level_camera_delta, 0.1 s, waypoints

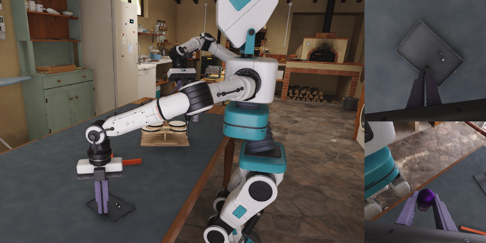R 41 268 1163, 25 80 -55, -91 0 -42, 35. L -235 524 731, 0 100 0, 98 0 21, 5. Base. Camera 1311, 1 29 96, 100 -4 0

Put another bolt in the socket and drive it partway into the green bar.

R500499501499501500490 L489500507500501500504 B500500500
